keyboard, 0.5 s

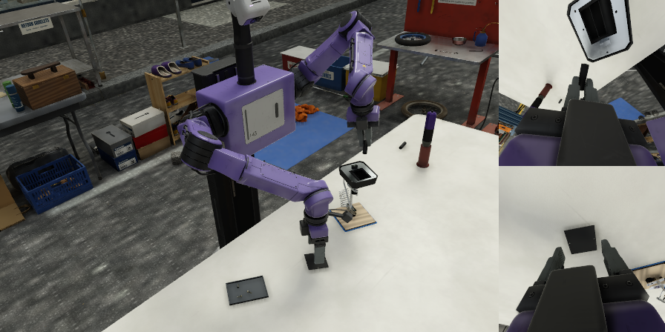R 123 888 863, 0 100 0, -9 0 100, 72. L 320 675 1124, 16 98 9, -93 12 34, 13. Base. Camera 1700, -5 55 83, 100 9 0

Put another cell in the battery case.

L> a15 f24 s47 k5 q21 l3 x4
